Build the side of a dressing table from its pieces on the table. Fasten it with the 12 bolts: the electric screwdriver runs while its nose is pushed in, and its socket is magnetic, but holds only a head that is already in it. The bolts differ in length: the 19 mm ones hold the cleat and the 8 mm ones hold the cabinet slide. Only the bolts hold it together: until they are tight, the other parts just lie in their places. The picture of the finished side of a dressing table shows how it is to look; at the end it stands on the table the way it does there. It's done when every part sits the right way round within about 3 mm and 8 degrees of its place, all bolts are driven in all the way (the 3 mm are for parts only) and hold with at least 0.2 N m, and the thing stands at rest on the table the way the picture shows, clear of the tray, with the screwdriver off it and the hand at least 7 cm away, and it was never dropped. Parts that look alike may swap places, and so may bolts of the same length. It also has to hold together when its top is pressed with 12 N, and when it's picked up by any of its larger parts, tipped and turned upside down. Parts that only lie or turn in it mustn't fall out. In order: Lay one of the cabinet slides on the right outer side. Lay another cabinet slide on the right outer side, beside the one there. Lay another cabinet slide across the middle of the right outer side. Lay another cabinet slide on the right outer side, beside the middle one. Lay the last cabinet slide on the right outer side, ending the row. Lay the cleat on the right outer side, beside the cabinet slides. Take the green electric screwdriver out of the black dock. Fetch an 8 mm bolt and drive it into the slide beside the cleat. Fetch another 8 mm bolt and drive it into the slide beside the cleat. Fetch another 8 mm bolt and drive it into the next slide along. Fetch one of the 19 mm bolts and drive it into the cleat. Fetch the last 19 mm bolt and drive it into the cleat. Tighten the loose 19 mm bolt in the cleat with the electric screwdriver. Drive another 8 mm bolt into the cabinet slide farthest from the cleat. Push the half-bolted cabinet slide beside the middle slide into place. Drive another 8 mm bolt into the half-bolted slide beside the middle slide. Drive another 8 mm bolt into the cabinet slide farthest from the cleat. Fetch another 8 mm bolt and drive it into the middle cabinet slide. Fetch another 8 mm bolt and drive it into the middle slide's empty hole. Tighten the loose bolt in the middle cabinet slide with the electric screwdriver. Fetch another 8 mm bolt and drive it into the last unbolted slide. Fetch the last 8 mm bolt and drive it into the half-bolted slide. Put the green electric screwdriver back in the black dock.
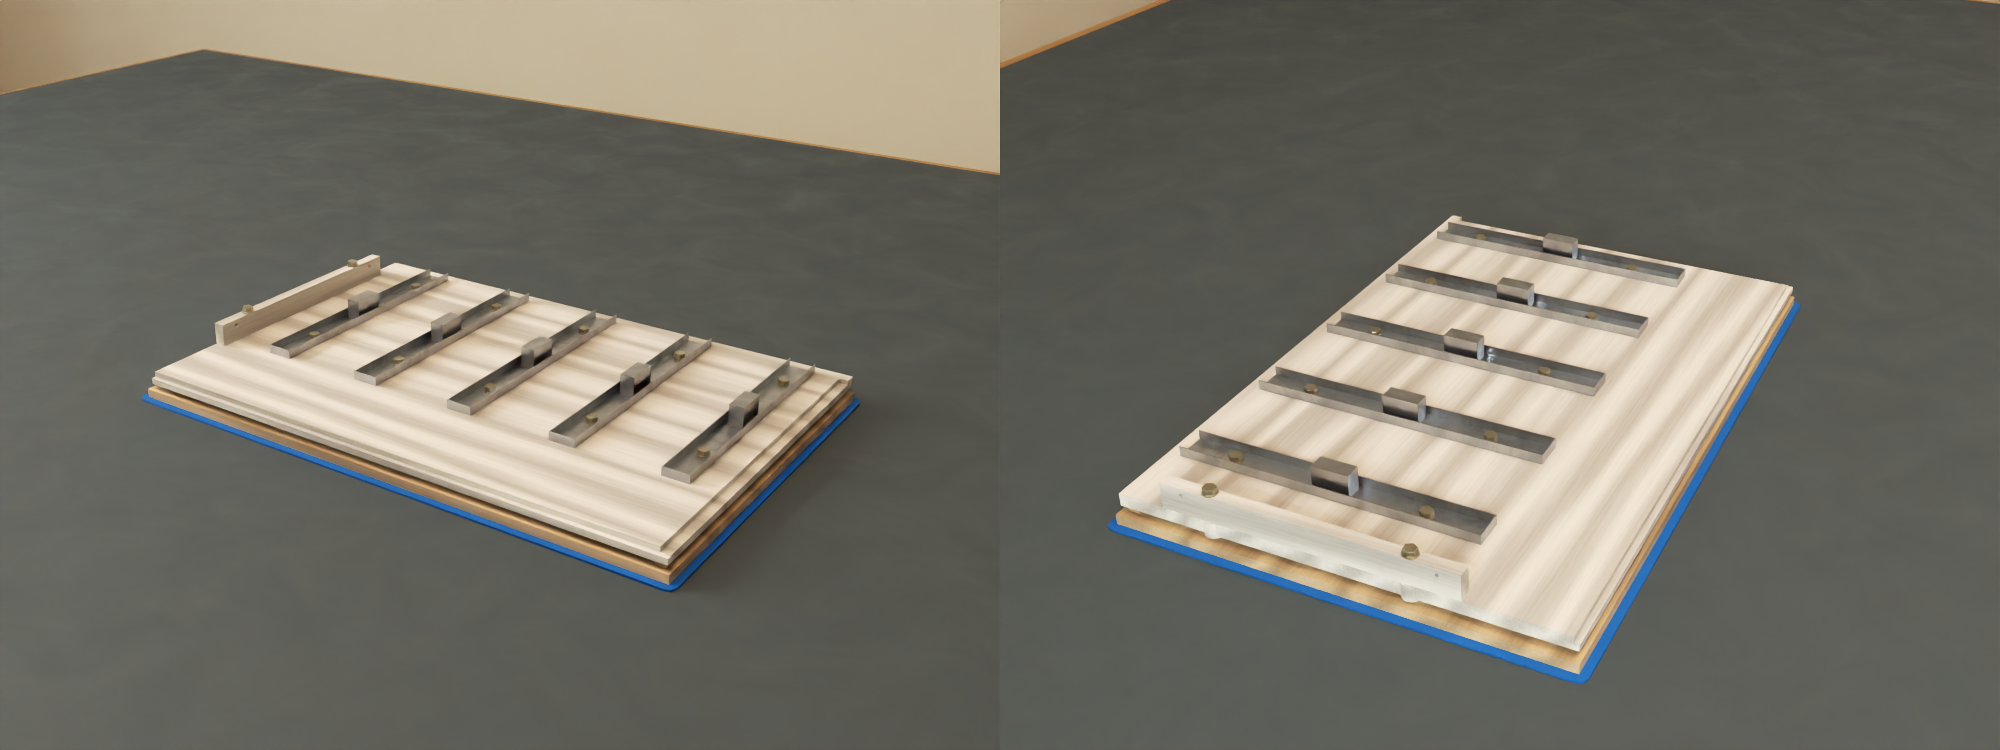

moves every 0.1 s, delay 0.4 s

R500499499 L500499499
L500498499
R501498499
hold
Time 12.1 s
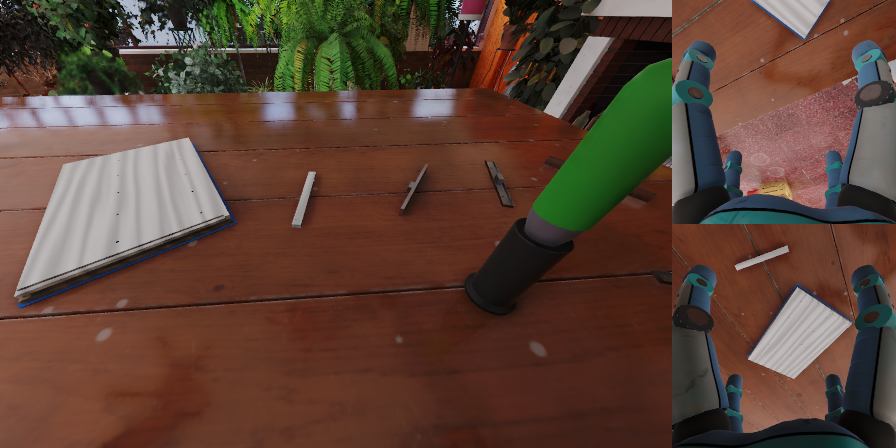C544 R475478315500600500408500461126t500427623i572500623m500572623r428500623e540456326 L407474282500600500592500539126t500573623i573500623m500427623r427500623e367453231 E477544

L501498499
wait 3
R500498499
hold
hold
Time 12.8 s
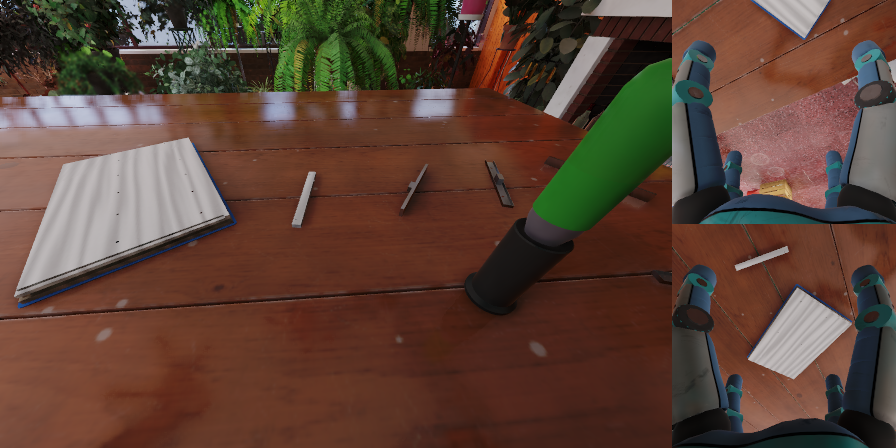C544 R475478315500600500408500461126t500427623i572500623m500572623r428500623e540456327 L407474282500600500592500539126t500573623i573500623m500427623r427500623e367453231 E477544

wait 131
E491496
E467483
E435466
E406451
E392443
E398446
E423460
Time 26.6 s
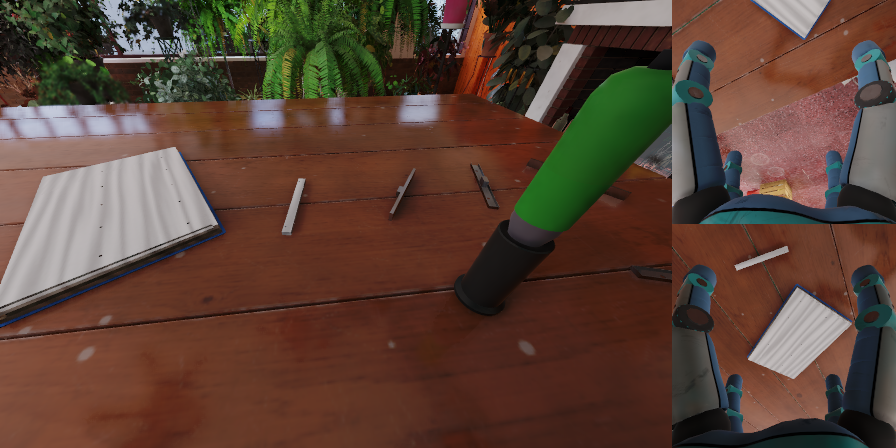C543 R472479314500600500410500457126t500427623i572500623m500572623r428500623e536456328 L405475277500600500591500543126t500573623i573500623m500427623r427500623e367454225 E473541

hold
hold
hold
hold
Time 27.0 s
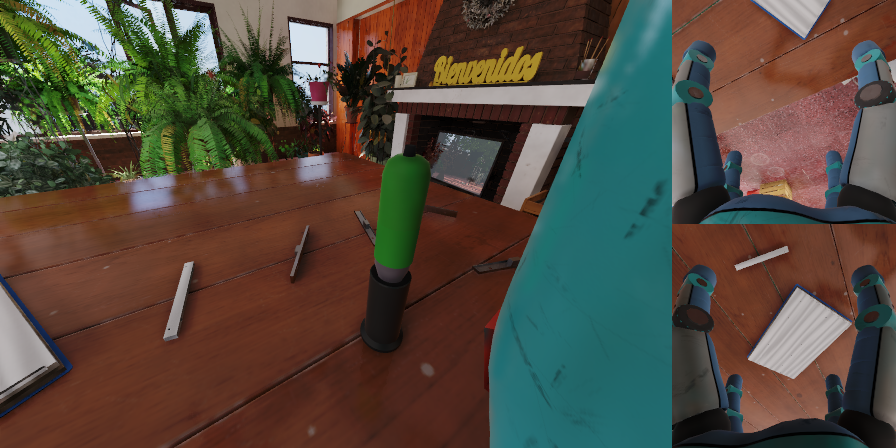C530 R442483290500600500435500424126t500427623i572500623m500572623r428500623e494461330 L396479229500600500565500576126t500573623i573500623m500427623r427500623e383458166 E448528

hold
hold
hold
hold
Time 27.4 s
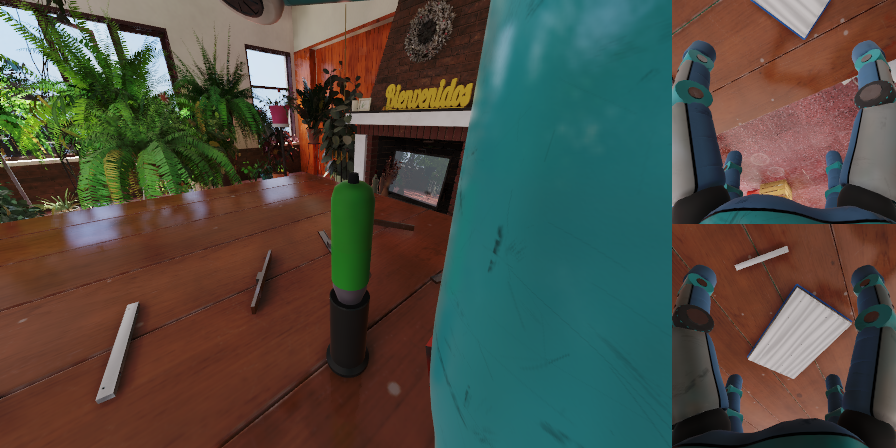C525 R436482282500600500447500415126t500427623i572500623m500572623r428500623e482460329 L399478215500600500553500585126t500573623i573500623m500427623r427500623e395457151 E442525

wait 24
E506500
E524500
E551500
E581500
E610500
E633500
E650500
E660500
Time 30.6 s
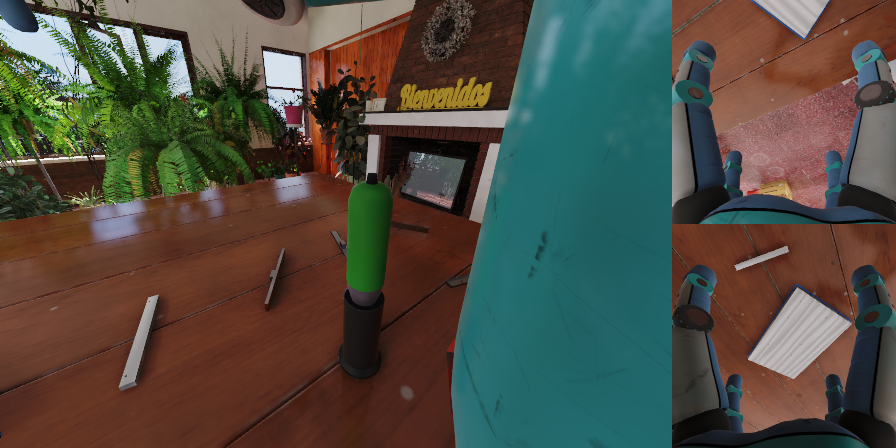C525 R436485284500600500443500418126t500427623i572500623m500572623r428500623e484462328 L396481219500600500557500582126t500573623i573500623m500427623r427500623e390460155 E447525

E660500
E653500
E638500
E615500
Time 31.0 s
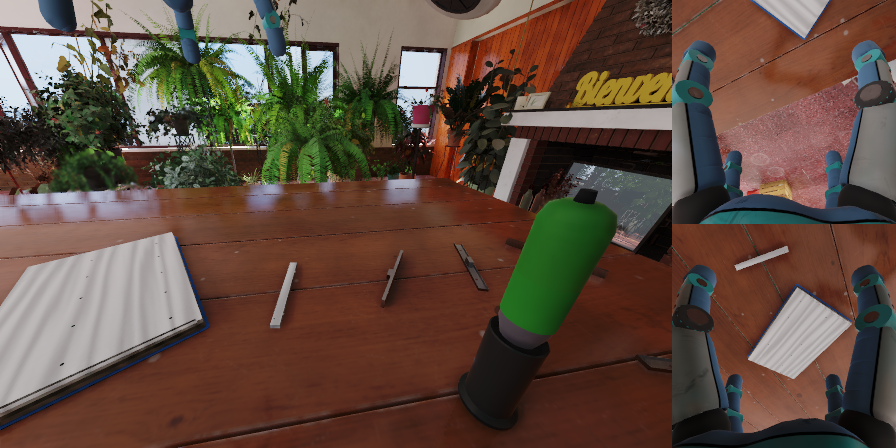C525 R469484308500600500412500453126t500427623i572500623m500572623r428500623e533462324 L404481268500600500588500547126t500573623i573500623m500427623r427500623e368459214 E478525

E587500
E555500
hold
hold
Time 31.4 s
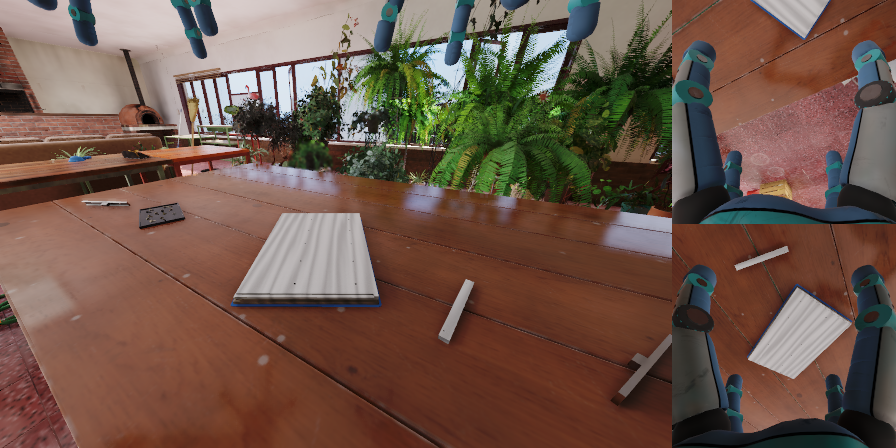C525 R531479305500600500402500522126t500427623i572500623m500572623r428500623e590456277 L455475317500600500598500478126t500573623i573500623m500427623r427500623e393454299 E517525

hold
hold
hold
hold
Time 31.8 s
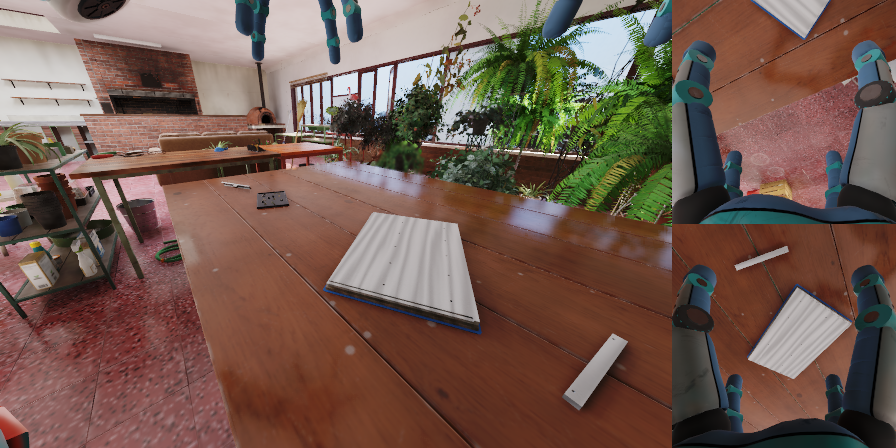C526 R555483291500600500417500555126t500427623i572500623m500572623r428500623e600461244 L489479330500600500583500444126t500573623i573500623m500427623r427500623e425458335 E534525

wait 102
R500498500501500500500
R499499503502501501500
R499500505504502501500
R499500507505502501500e503497497
R500499510507503502500
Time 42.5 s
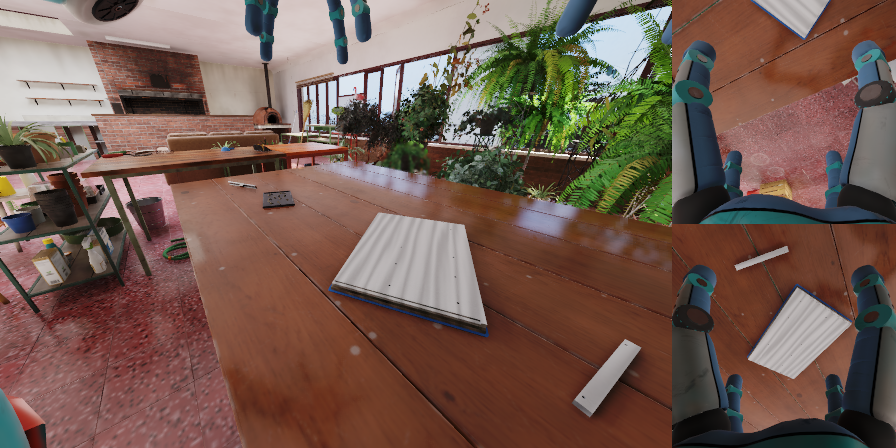C526 R557483290500600500418500557126t500427623i572500623m500572623r428500623e601461241 L491479330500600500582500443126t500573623i573500623m500427623r427500623e427458337 E535525

R500499513508503502500e505496496
R500500516509503503500 Le500501500
R501500518511504503500e506497494
R503500520513504503500e508494491
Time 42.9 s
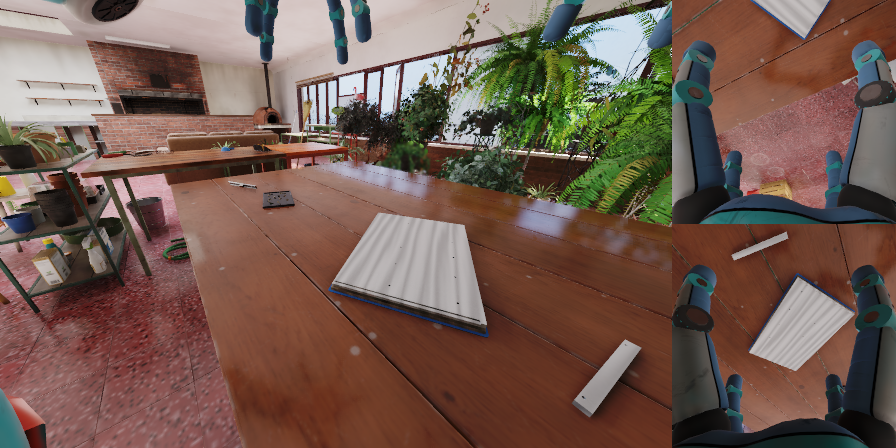C526 R556483293498600507419495559126t500427623i572500623m500572623r428500623e601461241 L491479330500600500582500443126t500573623i573500623m500427623r427500623e427458337 E535525

R503494522515503503500e508492491 Le500499500
R503495523515503504500e508497492
R504493524517503504500e509495491
R507495525518502504500e510498489
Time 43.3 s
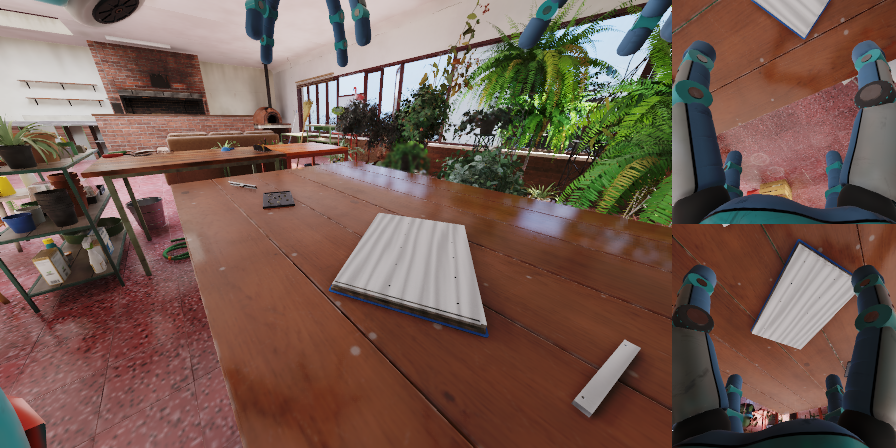C526 R557484301495597522423482562126t500427623i572500623m500572623r428500623e603460239 L492479330500600500582500443126t500573623i573500623m500427623r427500623e427459337 E535525

R508489526519501504500e509496489
R509486525520501504500e509496489
R508481524522500503500e510493487
R508482521522498503500e510495487
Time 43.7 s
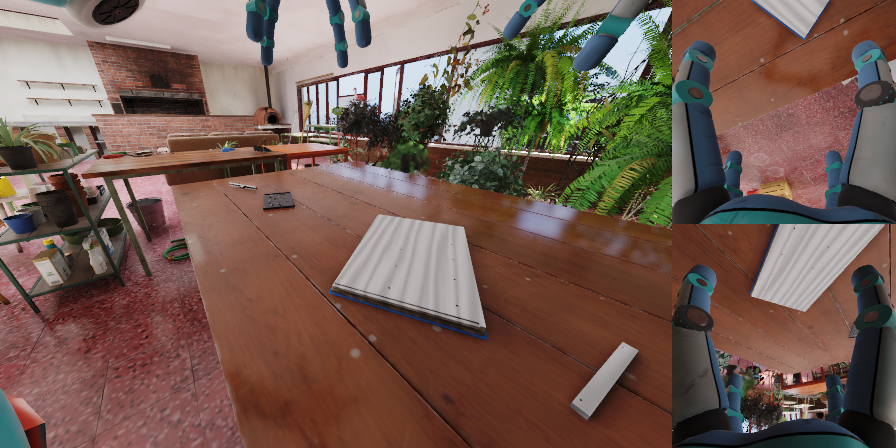C525 R559483313491589545427463558126t500427623i572500623m500572623r428500623e607459236 L491480330500600500582500443126t500573623i573500623m500427623r427500623e427459336 E535525

R508481519522496503500e510496486
R508478516522495502500e510495485
R506475511522493502500e510495485
R504474506522492502500e510495484
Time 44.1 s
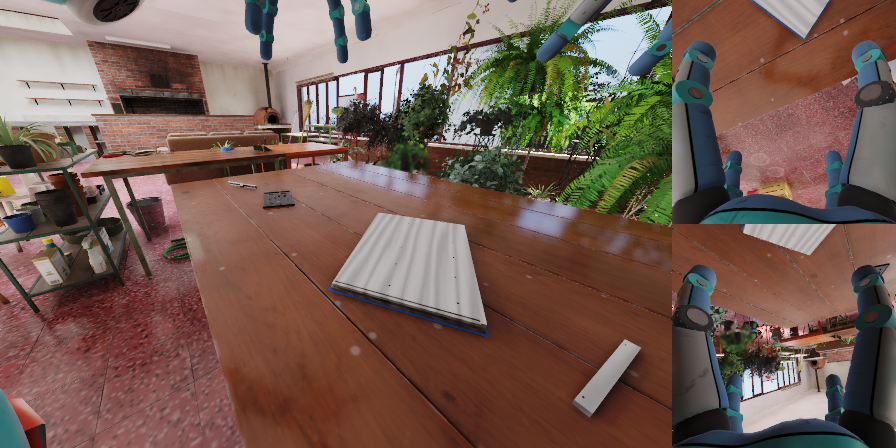C526 R563476324487570570430443544126t500427623i572500623m500572623r428500623e610455230 L491479330500600500582500443126t500573623i573500623m500427623r427500623e427458337 E535525

R503476501522490501500e510496483
R501476496522488500500e509496482
R498474491522486499500e508495482
R494472484523483495500
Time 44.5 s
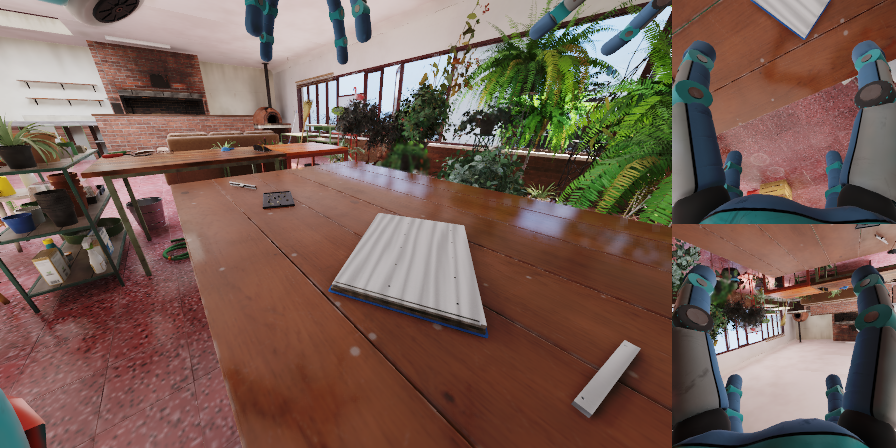C525 R566466331477543587430431516126t500427623i572500623m500572623r428500623e615453225 L491479330500600500582500443126t500573623i573500623m500427623r427500623e427458336 E535525

R488468477527480489500
R481468469531478483500e507500486
R475472463532477478500e507502488
R473481458531476474500e505502489
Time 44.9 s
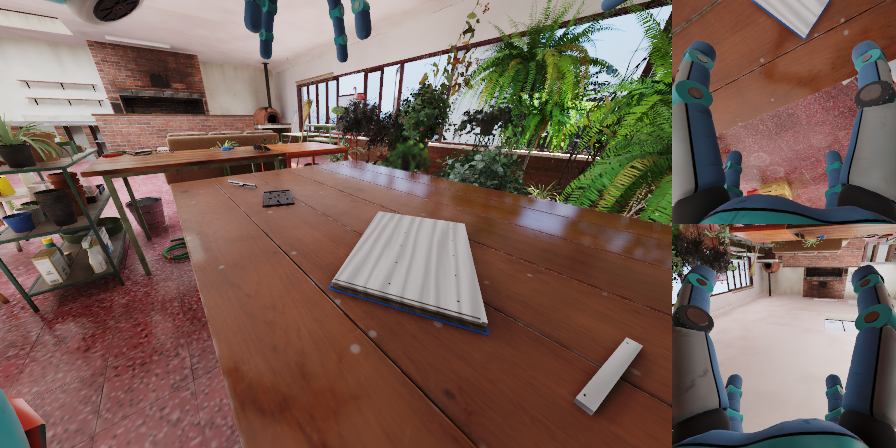C526 R566454329460513591429432479126t500427623i572500623m500572623r428500623e618450217 L491478330500600500582500443126t500573623i573500623m500427623r427500623e427458337 E535525

R475491456530476472500
R478502456527477471500e504501491
R482511455525477470500
R489522456522478470500e504502491
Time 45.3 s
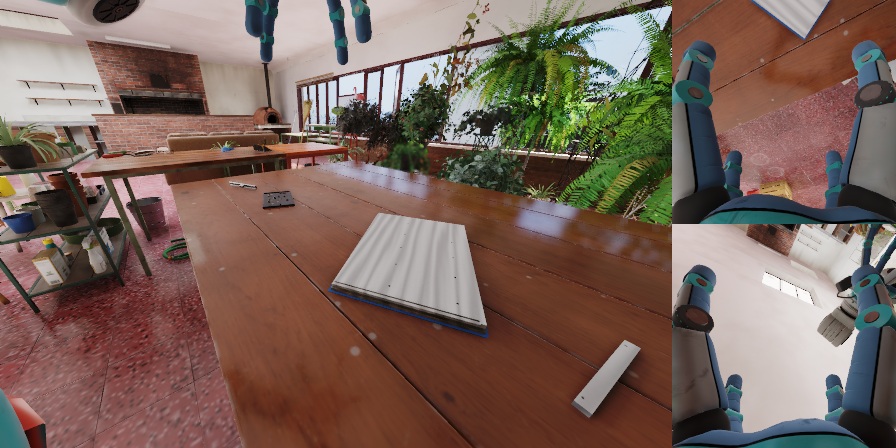C526 R556442314432491573431474432126t500427623i572500623m500572623r428500623e622450210 L491479330500600500582500443126t500573623i573500623m500427623r427500623e427458337 E535525

R496529460520479470500e504504492
R504533464517480469500e503502492
R510535466514481468500e502500492
R517536470512482469500
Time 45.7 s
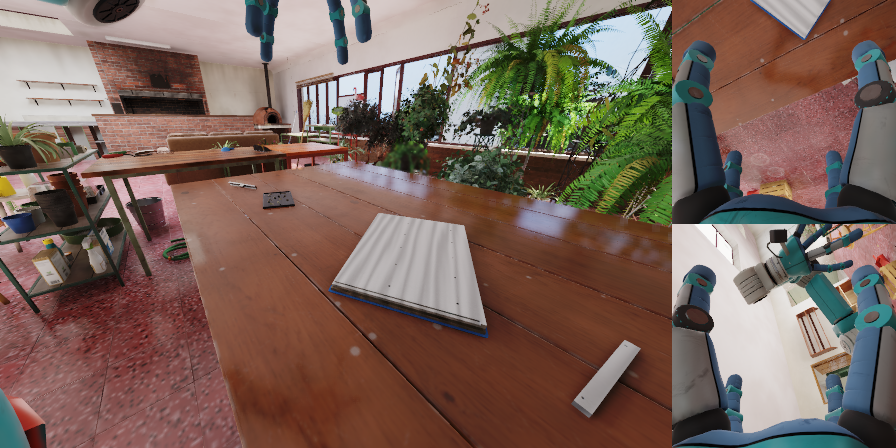C526 R547446294409504542461532414126t500427623i572500623m500572623r428500623e623450206 L491479330500600500582500443126t500573623i573500623m500427623r427500623e427458337 E535525

R525536475510483469500e502499493
R529534478507485469500e502502494
R533530481505488470500
R536526484504489472500e501500493
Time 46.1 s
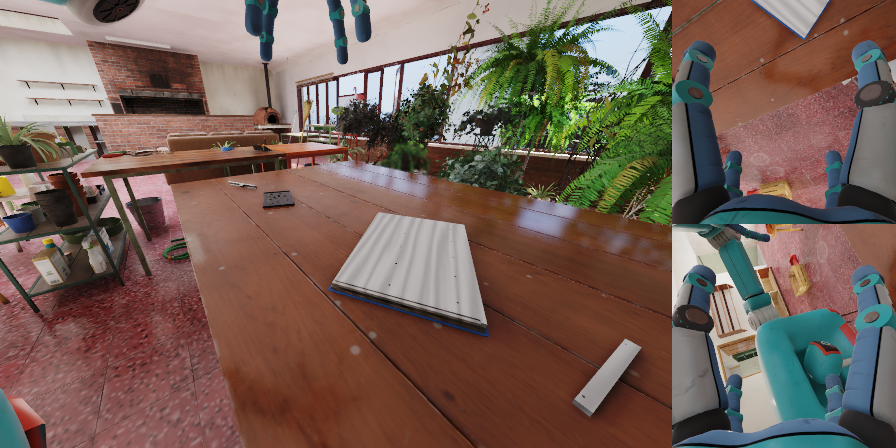C526 R550463278410540520509560420126t500427623i572500623m500572623r428500623e625450202 L491479330500600500582500443126t500573623i573500623m500427623r427500623e427458337 E535525

R537520486502491474500e502502495
R539517487501493475500
R538512489500494476500e501499495
R535509490499495478500
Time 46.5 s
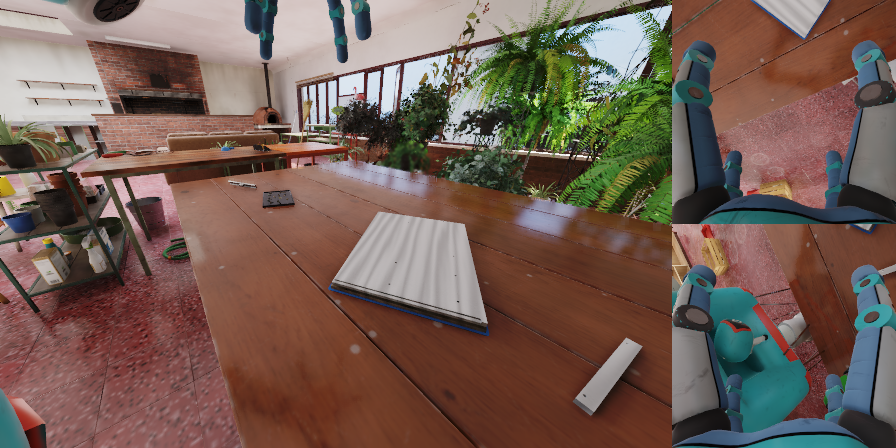C526 R564478268434574509551554433126t500427623i572500623m500572623r428500623e625450198 L491479330500600500582500443126t500573623i573500623m500427623r427500623e427458337 E535525

R532506491499497481500e501501497
R530503491499498483500
R526501492499498485500e501500497
R522498493499498487500
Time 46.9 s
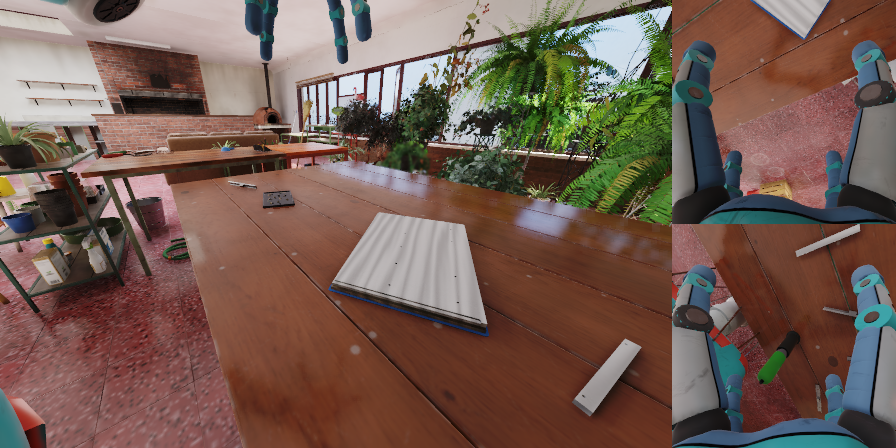C526 R582486263464593504574531440126t500427623i572500623m500572623r428500623e626450195 L491479330500600500582500443126t500573623i573500623m500427623r427500623e427458337 E535525

R518498495498499490500
R514498495498500492500e500502500
R509497496499500494500
R505498498500500496500
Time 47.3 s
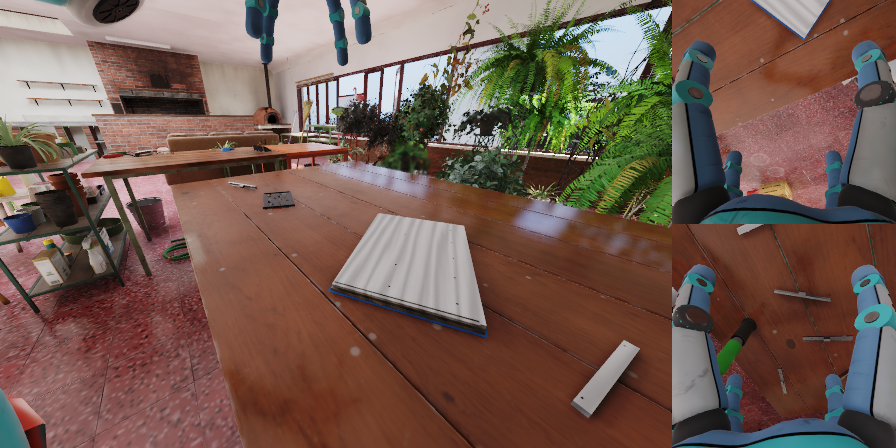C525 R596489260488599501582511443126t500427623i572500623m500572623r428500623e627451194 L491480330500600500582500443126t500573623i573500623m500427623r427500623e427459336 E535525

R502497499
hold
hold
hold
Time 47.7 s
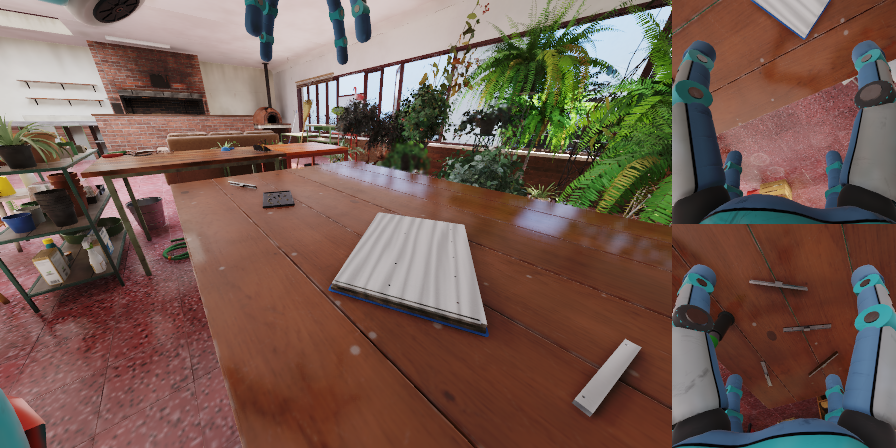C526 R602488258499600499582500443126t500427623i572500623m500572623r428500623e627451192 L491479330500600500582500443126t500573623i573500623m500427623r427500623e427458337 E535525

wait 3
B492500500
B479500500
B473500500
B476500500
hold
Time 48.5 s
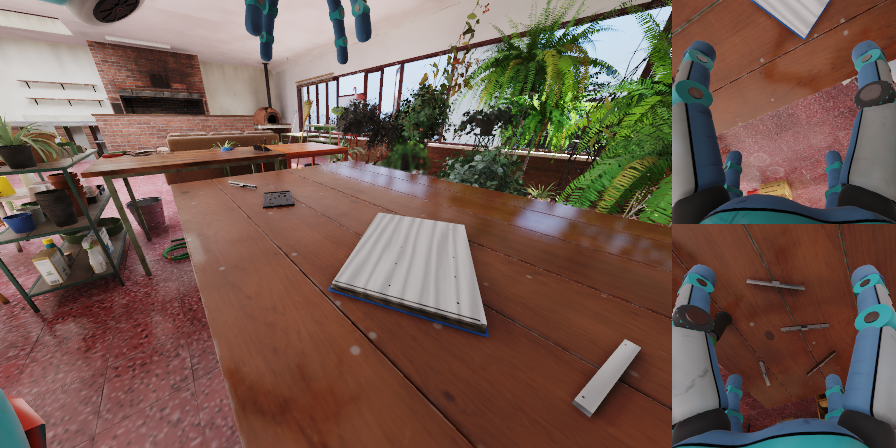C526 R602488258500600500582500443126t500427623i572500623m500572623r428500623e627450192 L491479330500600500582500443126t500573623i573500623m500427623r427500623e427458337 E535525

R502502504 L501501503 B497500504
R500500507499499500500 L498500503500499500500 B499500511
R495497506500498500500 L490497498500498500500 B499500520
R491496508501497500500 L484497497500497500500 B499501527
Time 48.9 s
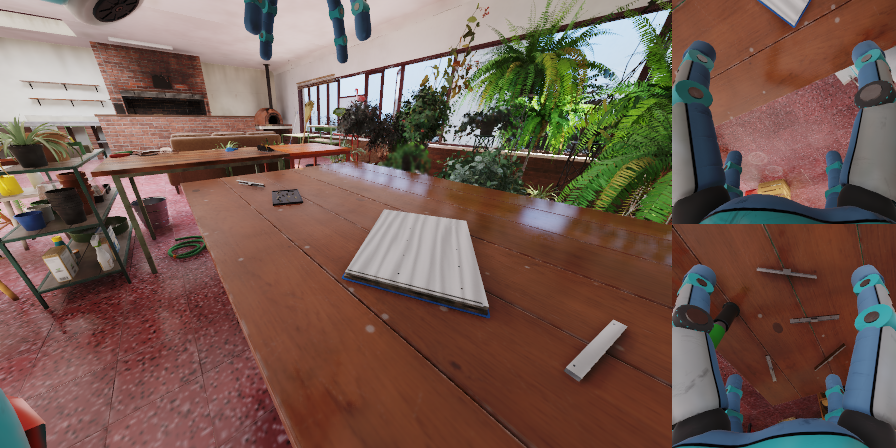C525 R602488259500600500583500444126t500427623i572500623m500572623r428500623e628451194 L491479330500600501582500443126t500573623i573500623m500427623r427500623e428458338 E535525

R493499512500497500500 L485499500500496500500 B500502534
R493500515500497500500 L485500501500496500500 B501503542
R492499515500496500500 L484499501500497500500 B501504548
R491498512500497500500 L485498500500497500500 B500505552
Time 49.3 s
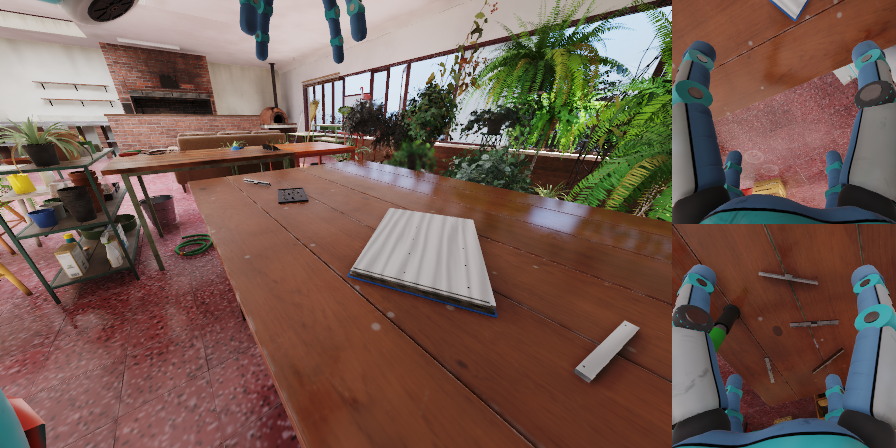C526 R601488262500600499584500446126t500427623i572500623m500572623r428500623e628451197 L489479331500600500584500445126t500573623i573500623m500427623r427500623e425458336 E535525

R492499510500498500500 L487498501 B500507556
R493499510500498500500 L488498501500498500500 B500509563
R491498511500497499500 L486499501500497500500 B501511567
R491498510501497499500 L486499500 B501513572
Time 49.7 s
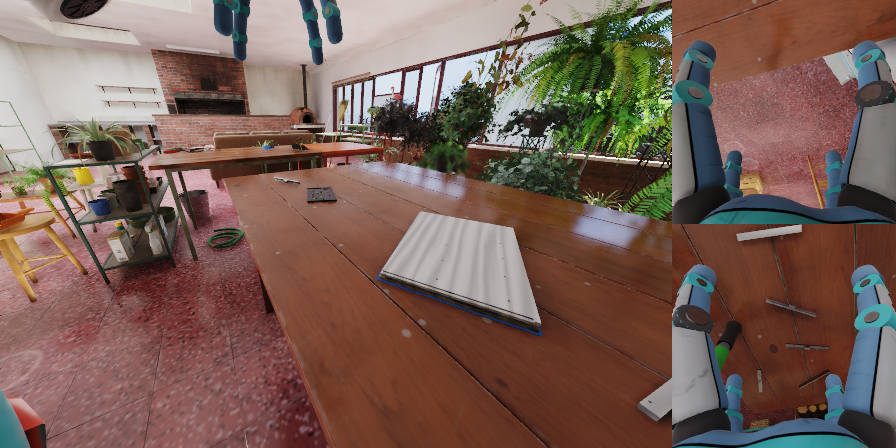C525 R597485270500600500587500451126t500427623i572500623m500572623r428500623e626448206 L480476331500600500587500451126t500573623i573500623m500427623r427500623e415455334 E535525

R491498510500498500500 L487498502500498500500 B502516573
R492499508 L490498502 B502518576
R492499507500499500500 L491499502500499500500 B502521575
R495498504 L494499502 B502524573
